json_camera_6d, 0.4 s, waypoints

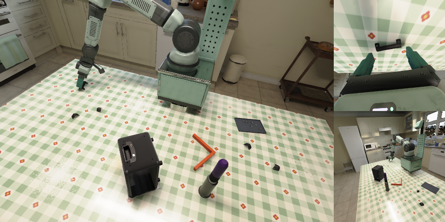R -506 -182 988, -50 63 59, 4 70 -71, 89. Camera 651, 9 -71 -70
{"arm": {"position": [-0.506, -0.182, 0.988], "rotation": [0.863, 0.331, 0.381, 0.044, 0.703, -0.710], "gripper": 0.089}}

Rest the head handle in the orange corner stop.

{"arm": {"position": [-0.514, -0.165, 1.004], "rotation": [0.863, 0.324, 0.388, 0.053, 0.705, -0.708], "gripper": 0.089}}
